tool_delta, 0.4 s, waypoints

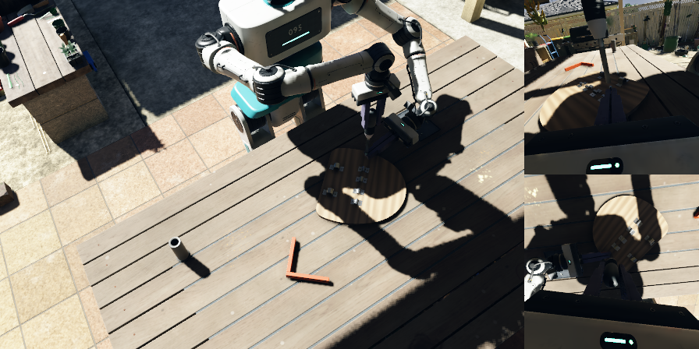R 219 1052 914, 0 100 0, -96 0 -28, 31. L 228 1238 927, -83 25 -50, -51 0 86, 2. Base. Camera 1287, -10 81 57, 99 12 0

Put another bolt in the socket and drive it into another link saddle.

R497499509500500500490 L500500500500500500498 B500500500
